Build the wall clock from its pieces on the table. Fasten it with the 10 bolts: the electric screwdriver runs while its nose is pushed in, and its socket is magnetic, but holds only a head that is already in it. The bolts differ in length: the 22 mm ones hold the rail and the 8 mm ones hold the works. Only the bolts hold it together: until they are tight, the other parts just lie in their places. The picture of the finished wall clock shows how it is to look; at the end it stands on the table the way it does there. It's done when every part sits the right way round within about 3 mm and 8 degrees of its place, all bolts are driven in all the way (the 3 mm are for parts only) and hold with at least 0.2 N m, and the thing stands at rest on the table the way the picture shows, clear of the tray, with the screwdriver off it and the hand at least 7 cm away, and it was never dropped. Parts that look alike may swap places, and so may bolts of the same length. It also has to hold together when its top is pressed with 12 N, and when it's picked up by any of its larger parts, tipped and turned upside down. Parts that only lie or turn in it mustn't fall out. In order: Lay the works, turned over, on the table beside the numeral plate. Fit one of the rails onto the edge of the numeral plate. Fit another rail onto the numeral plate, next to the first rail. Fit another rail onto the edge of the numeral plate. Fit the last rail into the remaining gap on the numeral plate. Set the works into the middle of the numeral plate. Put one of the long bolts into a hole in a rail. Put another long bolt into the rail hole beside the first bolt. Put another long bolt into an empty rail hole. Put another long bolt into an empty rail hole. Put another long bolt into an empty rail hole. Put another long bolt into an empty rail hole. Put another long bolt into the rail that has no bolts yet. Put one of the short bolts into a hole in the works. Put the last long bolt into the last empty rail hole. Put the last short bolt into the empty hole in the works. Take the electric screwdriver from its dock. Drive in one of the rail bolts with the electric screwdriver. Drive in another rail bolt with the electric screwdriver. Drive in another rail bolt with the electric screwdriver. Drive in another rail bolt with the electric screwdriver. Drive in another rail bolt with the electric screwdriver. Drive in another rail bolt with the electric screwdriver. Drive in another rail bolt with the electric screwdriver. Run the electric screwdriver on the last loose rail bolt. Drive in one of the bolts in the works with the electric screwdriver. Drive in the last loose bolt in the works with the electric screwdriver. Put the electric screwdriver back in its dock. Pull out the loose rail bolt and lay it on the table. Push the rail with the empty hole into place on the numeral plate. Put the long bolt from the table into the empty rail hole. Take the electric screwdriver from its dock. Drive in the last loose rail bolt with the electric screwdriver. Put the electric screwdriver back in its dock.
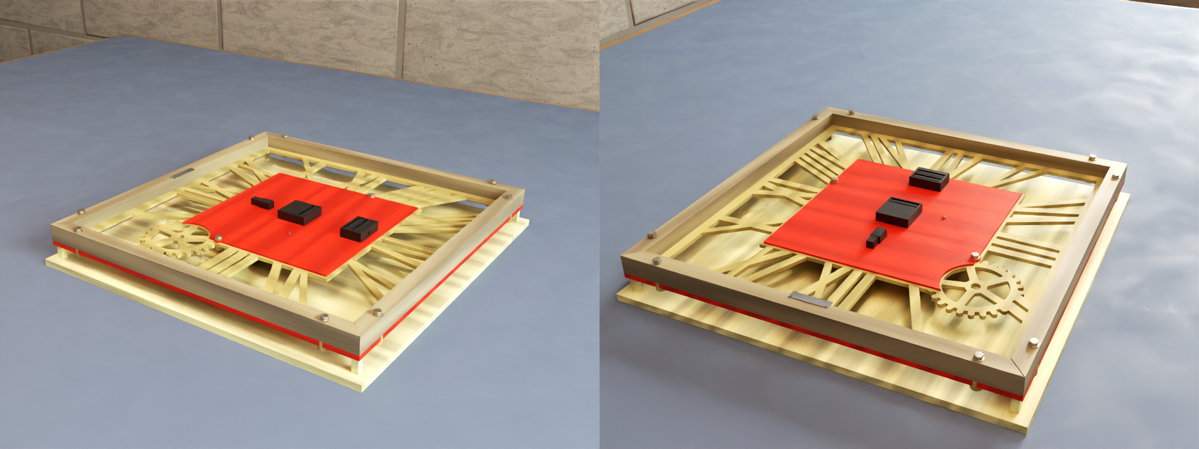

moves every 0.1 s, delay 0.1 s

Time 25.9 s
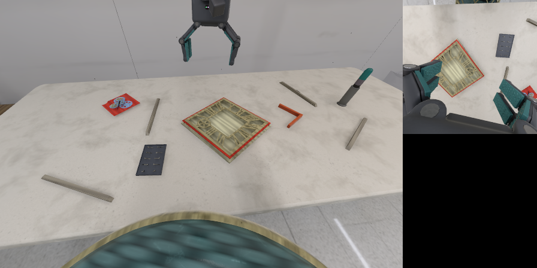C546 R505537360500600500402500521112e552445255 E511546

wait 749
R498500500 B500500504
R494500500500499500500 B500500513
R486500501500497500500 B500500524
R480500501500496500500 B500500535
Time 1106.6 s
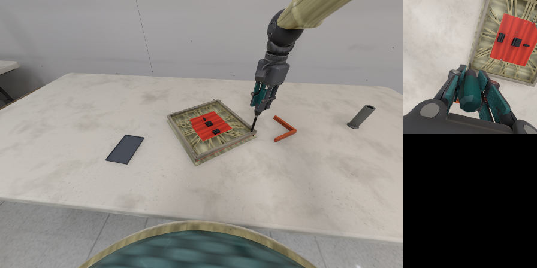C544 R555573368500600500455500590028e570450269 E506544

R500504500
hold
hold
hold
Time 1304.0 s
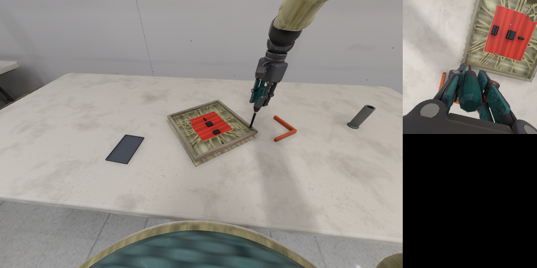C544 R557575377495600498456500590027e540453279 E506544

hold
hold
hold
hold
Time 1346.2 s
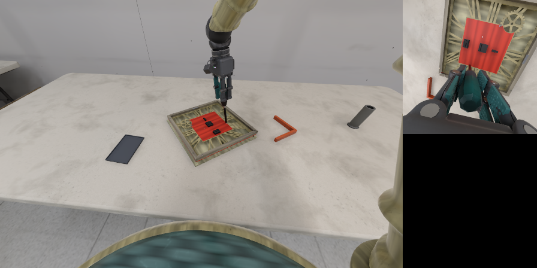C544 R524577392515598489458516589027e537462295 E506544

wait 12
R500501500
R501500500501500501500
R504500499502500504500
R508499498503500506500
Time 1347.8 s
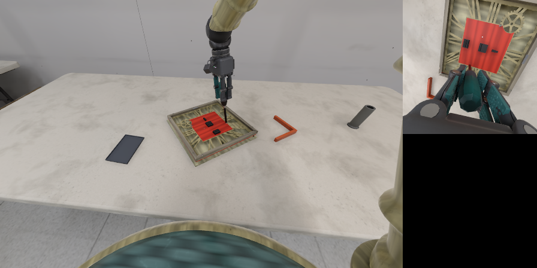C544 R524577392514598489458516589027e539462295 E506544

R510499497503500507500
R510499497503500508500
R510500496503500508500
R510500496503500508500
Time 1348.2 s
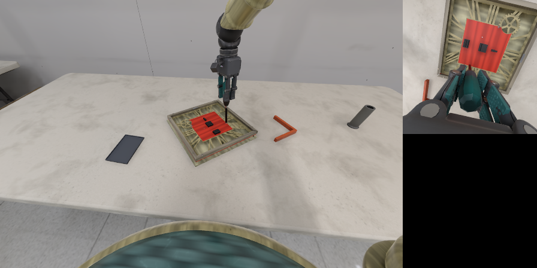C544 R528576390503600493456508590027e550459292 E506544

R509500496503500507500e530497494
R507501498502500505500
R503501499
hold
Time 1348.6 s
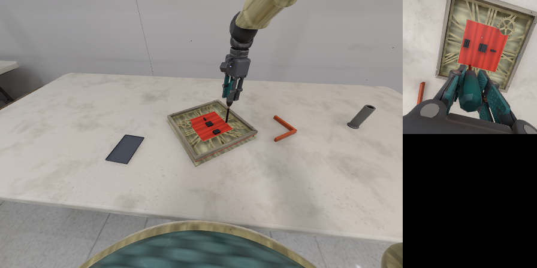C544 R531576389494600496456501590027e559458290 E506544

hold
hold
hold
hold
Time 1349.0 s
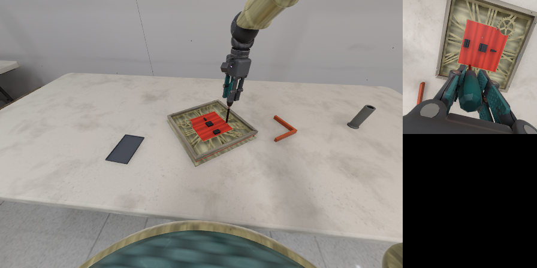C544 R531576389495600497456501590027e559458290 E506544

hold
hold
hold
hold
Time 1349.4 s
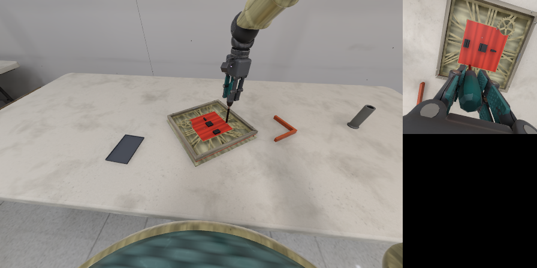C544 R531576389495600497456501590027e559458290 E506544

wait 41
R500502500
hold
R500503500
hold
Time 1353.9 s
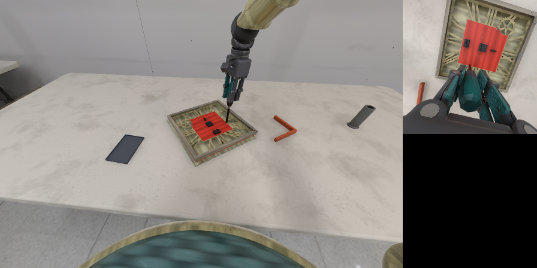C544 R531576389494600497456501590027e559458290 E506544

R499503500
hold
hold
R500503500
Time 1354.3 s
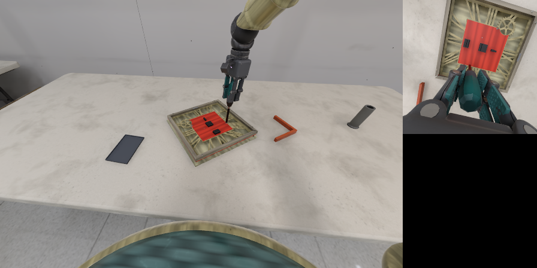C544 R531576389495600497456501590027e558458290 E506544

hold
hold
R499503500
R499504500
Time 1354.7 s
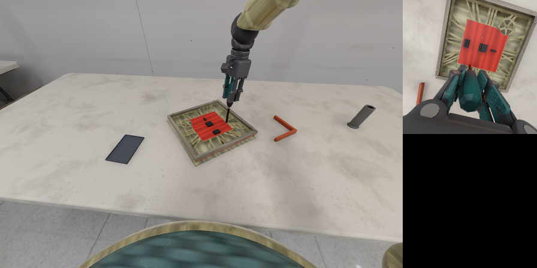C544 R531577389495600497456501590027e558458290 E506544

hold
hold
hold
hold
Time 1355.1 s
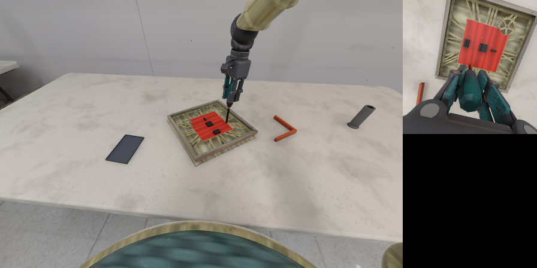C544 R531577389495600497456501590027e558458290 E506544

hold
hold
hold
R500504500
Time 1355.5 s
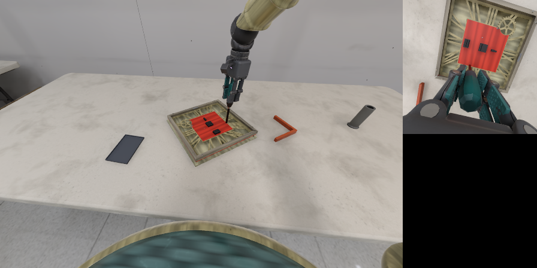C544 R531577389495600497456501590027e558458290 E506544

hold
hold
hold
hold
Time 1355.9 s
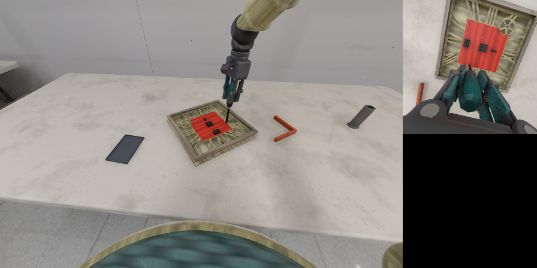C544 R531577389495600497456500590027e558458290 E506544

hold
hold
hold
R499504501
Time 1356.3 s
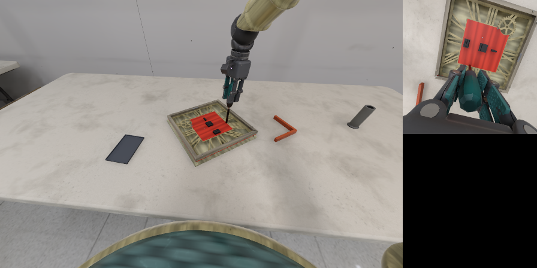C544 R531577389495600497456500590027e558458290 E506544

hold
R499503500
hold
R500503500
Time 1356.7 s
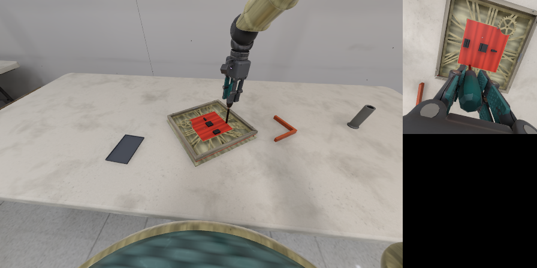C544 R531577389495600497456501590027e558458290 E506544

hold
hold
R499504500
hold
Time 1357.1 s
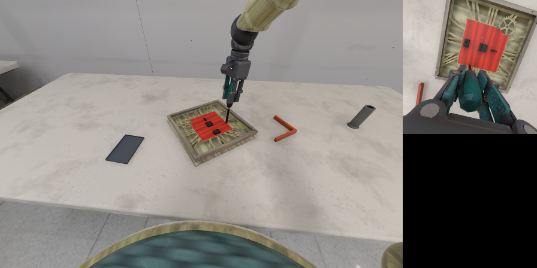C544 R531577389495600497456501590027e558458290 E506544

hold
hold
hold
hold
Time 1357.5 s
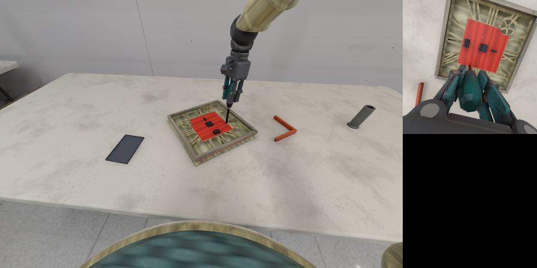C544 R531578389495600497456501590027e558458290 E506544

hold
hold
hold
hold
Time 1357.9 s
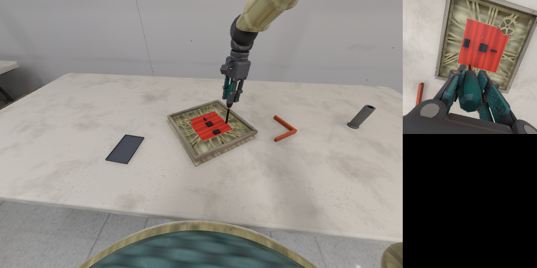C544 R531578389495600497456501590027e558458290 E506544

hold
hold
Re422498490
hold
hold
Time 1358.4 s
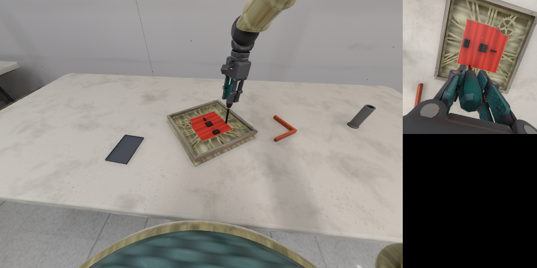C544 R531578389492600497456499590027e543457288 E506544

hold
hold
hold
hold
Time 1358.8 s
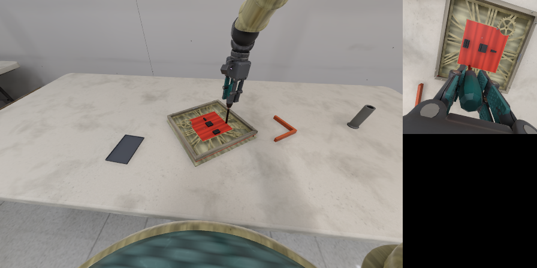C544 R531578389493600497456500590027e539458288 E506544

hold
hold
hold
hold
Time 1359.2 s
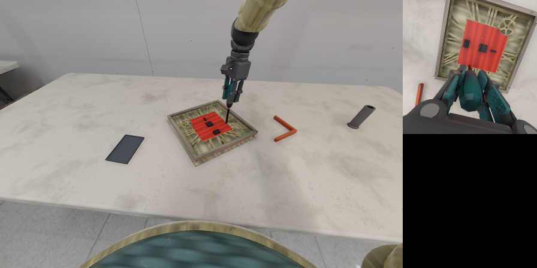C544 R531578389494600497456500590027e539458288 E506544

hold
hold
hold
hold
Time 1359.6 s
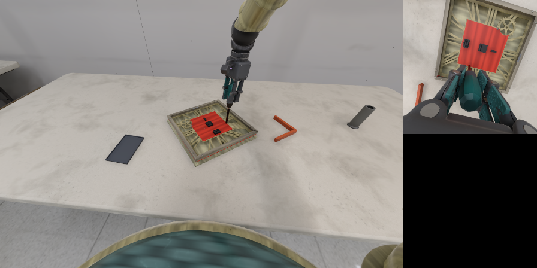C544 R531578389494600497456500590027e539458288 E506544

hold
hold
hold
hold
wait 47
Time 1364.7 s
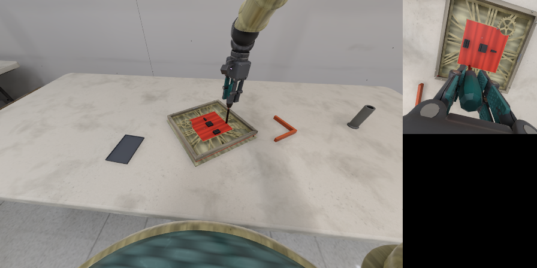C544 R531578389494600497456500590027e539458288 E506544

R500500501
R500487501
R500473502
R496461501
R488460499
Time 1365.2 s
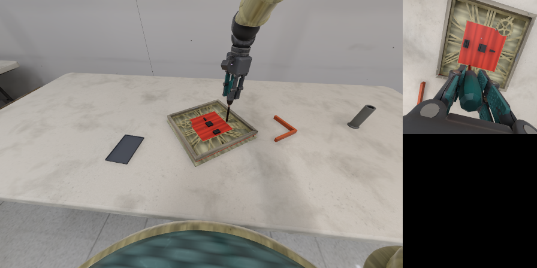C544 R531570389494600497456500590027e538456284 E506544

R471476496e489496488
R455492495500500499500e496499495
R448500495e504501502
R448501495501500500500e507502506
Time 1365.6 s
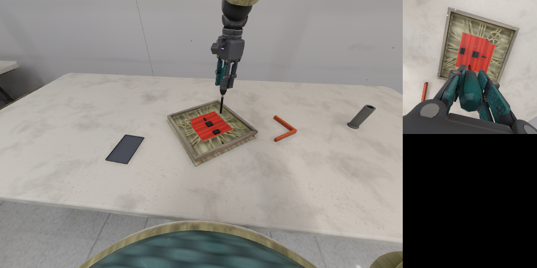C544 R517562388496600497456501590027e536455281 E506544

R450501495e504502508
R452503494e502504510
R460511495500500500500e497506511
R472519496e499507514
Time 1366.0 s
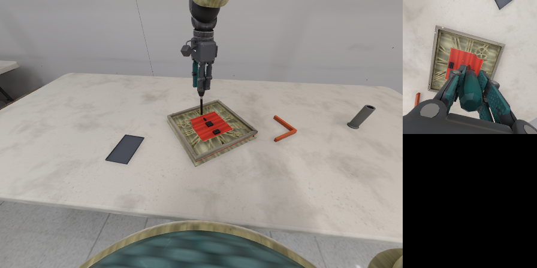C544 R496563386496600498456500590027e536457285 E506544

R485521499e508507516
R496518500
R501510500
R500502499
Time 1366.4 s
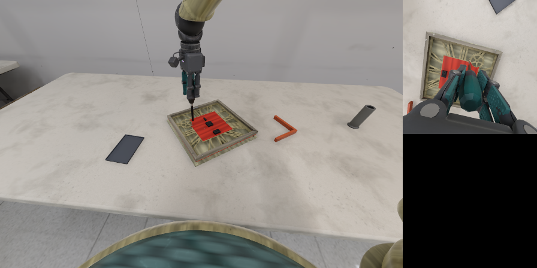C544 R490572385496600498456500590027e537459290 E506544

hold
hold
hold
hold
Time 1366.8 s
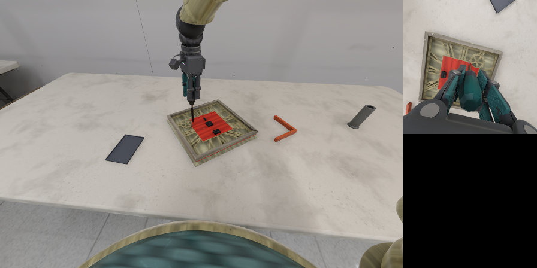C544 R490572385496600498456500590027e537459290 E506544

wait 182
R500499501
R499500504497500500500
R498502508493500500500
R498505513489500500500
R497506517486500500500
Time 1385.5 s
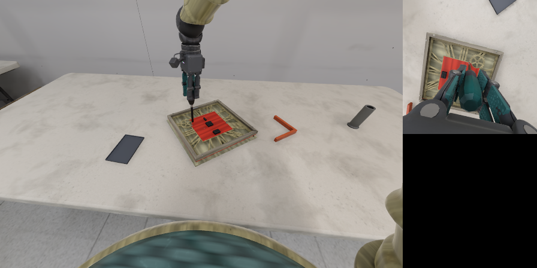C544 R490573389496599488456509589027e537463297 E506544

R497505517486500500500e502527539
R497505515488500500500
R498505508492500500500
R499505503496500500500
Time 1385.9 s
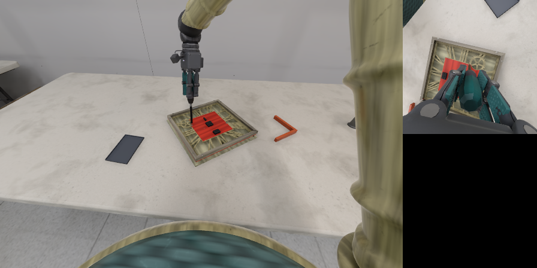C544 R489575394496596471456525586027e538473311 E506544

hold
hold
hold
hold
R500500500
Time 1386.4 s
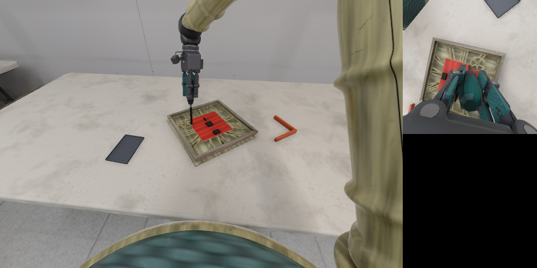C544 R489576395496595470456525586027e538474312 E506544

hold
hold
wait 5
R500499499
R501500498
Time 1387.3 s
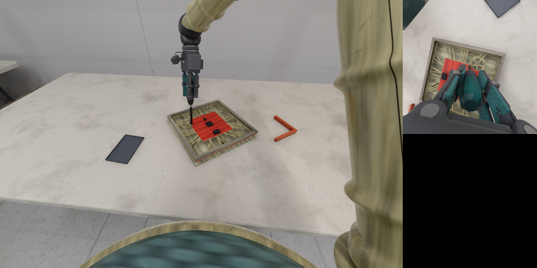C544 R489576395496595470456525586027e538474312 E506544

R501500498
R501501499
hold
R500501499
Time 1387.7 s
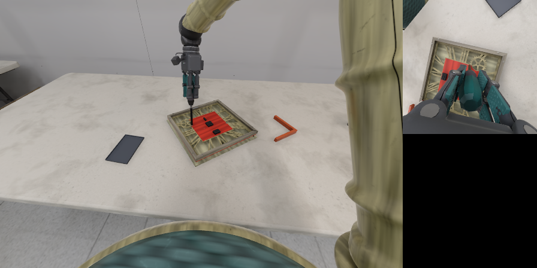C544 R489577394495595470456525586027e538474312 E506544

R500502499
R500503499
R500504499499500499500
R501505499
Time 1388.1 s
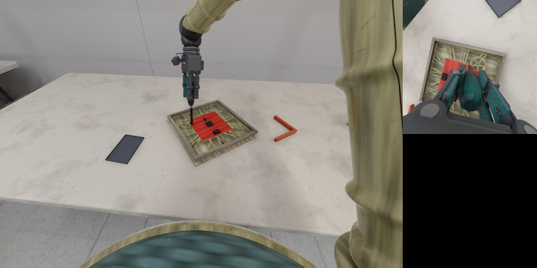C544 R489577394495595470456525586027e538474312 E506544

R501504498
hold
hold
R500504498
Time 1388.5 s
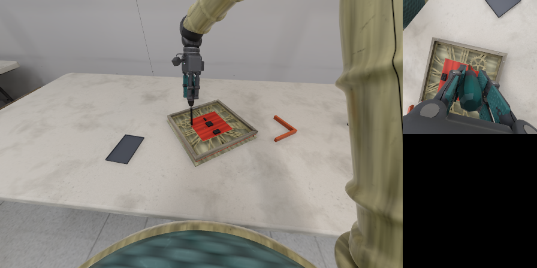C544 R489578394495595470456525586027e538474312 E506544

hold
hold
hold
hold
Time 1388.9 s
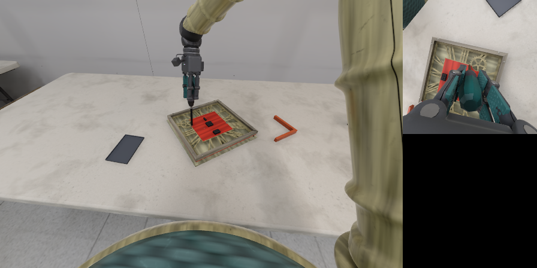C544 R489578394495595470456525586027e538474312 E506544

hold
hold
hold
hold
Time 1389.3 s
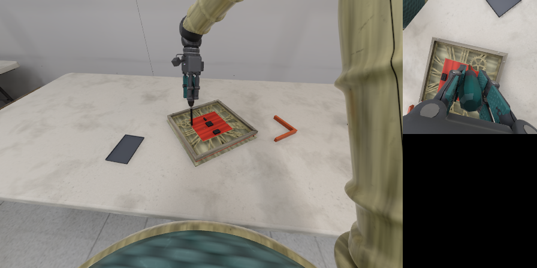C544 R489578394495595470456525586027e538474312 E506544

hold
hold
hold
hold
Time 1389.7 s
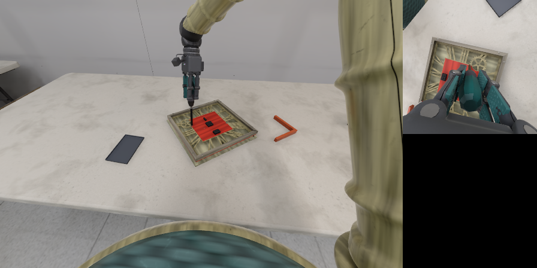C544 R489578394495595470456525586027e538474312 E506544

hold
hold
hold
hold
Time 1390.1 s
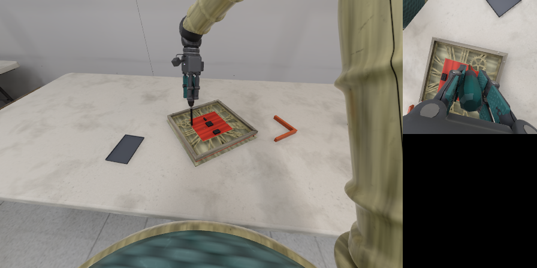C544 R489578394495595470456525586027e538474312 E506544

hold
R500502499
hold
hold
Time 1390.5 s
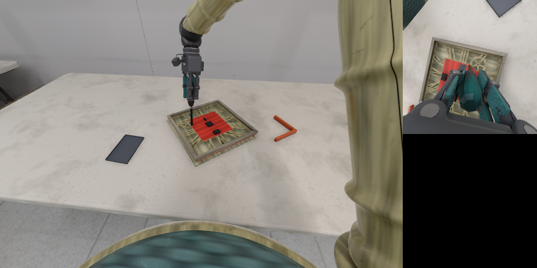C544 R489578394496595470456525586027e538474312 E506544

hold
R500502499
R500500499
R500500496502500500500
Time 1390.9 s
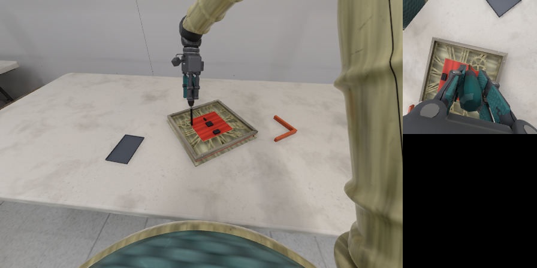C544 R489578394496595470456525586027e538474312 E506544

R500500492506500500500
R499499488509500500500
R498498487510500499500
R498499487510500500500
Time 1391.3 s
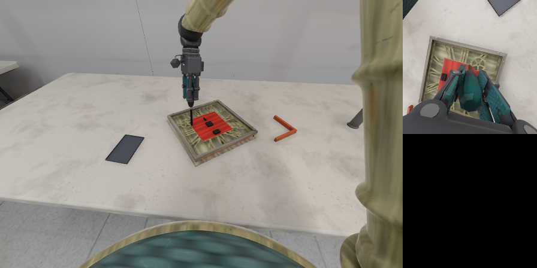C544 R489577390496598481457516589027e537468303 E506544

R500500486511500500500
R501501486510500501500
R501501487509500500500e502485477
R500501492506500500500
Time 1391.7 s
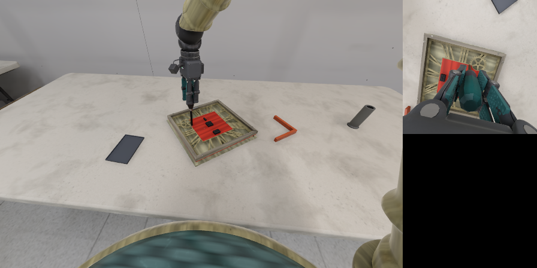C544 R489576384496600496456502590027e536460292 E506544

R500501497
hold
R500502500
hold
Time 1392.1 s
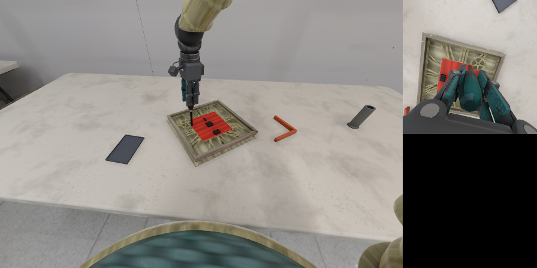C544 R489576383496600498456500590027e537459290 E506544

hold
hold
hold
hold
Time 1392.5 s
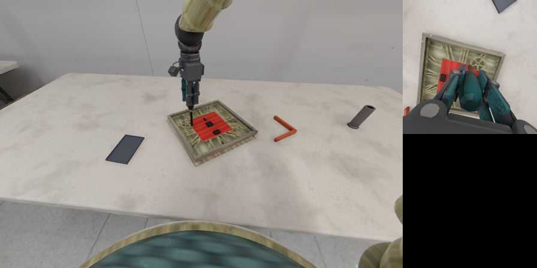C544 R489576383496600499456499590027e537459290 E506544

hold
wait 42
R500503500
hold
R500503500
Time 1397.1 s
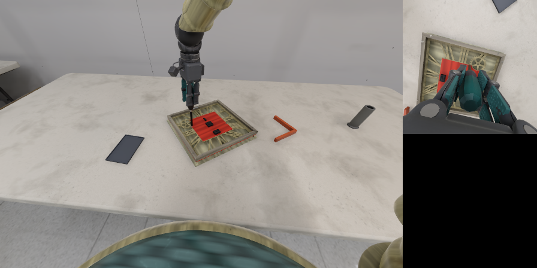C544 R489577383496600498456500590027e537459290 E506544

R500503500
hold
R500504500
hold
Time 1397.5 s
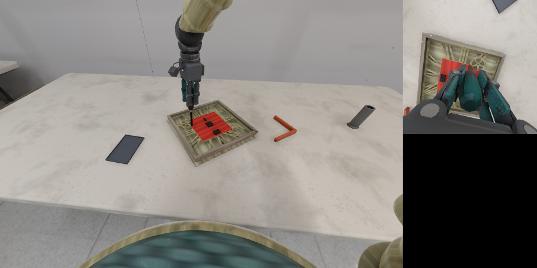C544 R489577383496600498456500590027e537459290 E506544

hold
hold
hold
hold
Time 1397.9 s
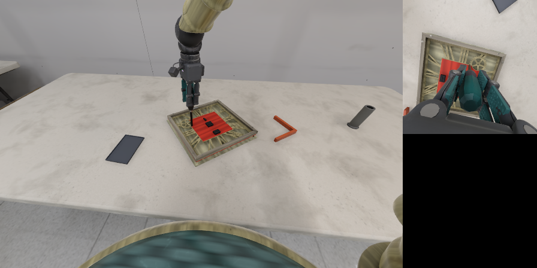C544 R489577383496600498456500590027e537459290 E506544

R500504500
hold
hold
hold
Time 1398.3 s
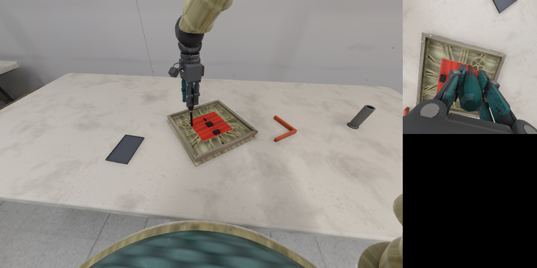C544 R489577383496600498456500590027e537460291 E506544

hold
hold
R500504500
hold
